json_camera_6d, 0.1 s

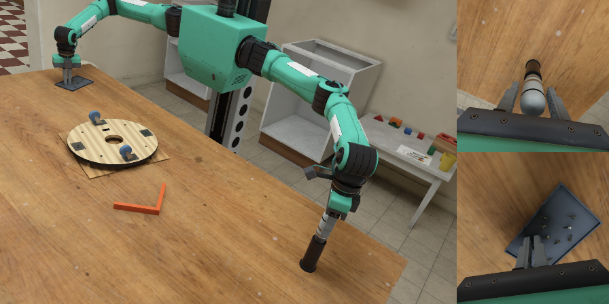R -735 -325 1668, -19 83 52, 86 -11 49, 6. L 254 191 940, -19 83 52, 34 -44 83, 50. Base. Camera 752, 19 -83 -52
{"right": {"position": [-0.735, -0.325, 1.668], "rotation": [-0.471, -0.541, 0.696, 0.862, -0.114, 0.495], "gripper": 0.006}, "left": {"position": [0.254, 0.191, 0.940], "rotation": [-0.921, -0.337, 0.196, 0.337, -0.438, 0.833], "gripper": 0.050}, "base": [0.000, 0.000, 0.000]}

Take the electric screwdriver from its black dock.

{"right": {"position": [-0.735, -0.323, 1.669], "rotation": [-0.472, -0.540, 0.697, 0.861, -0.114, 0.495], "gripper": 0.008}, "left": {"position": [0.249, 0.205, 0.949], "rotation": [-0.921, -0.337, 0.196, 0.337, -0.435, 0.835], "gripper": 0.050}, "base": [0.000, 0.000, 0.000]}
